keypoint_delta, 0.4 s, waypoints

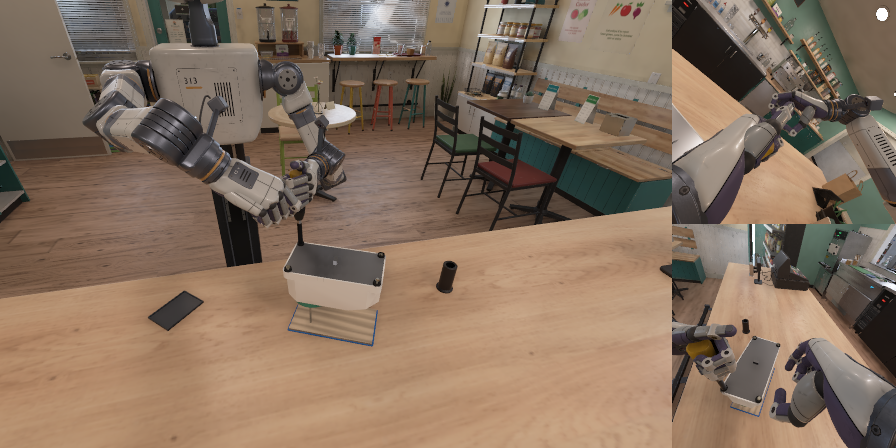R -108 326 529, 11 91 40, 96 0 -27, 17, tips 17 24 107, 17 70 108, 7 43 74, -10 40 66, -22 39 59. L -133 315 634, -87 1 -49, -49 0 87, 0, tips 67 -94 80, 22 -49 79, 5 -47 78, -12 -45 78, -29 -50 79. Base. Camera 687, 1 55 84, 100 -2 0

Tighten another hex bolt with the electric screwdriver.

R501500500496500501505500499t500500500i500500500m500500500l500500500 L502493501500497499500497499t496499500i500500497m500500496r500500498l500500499
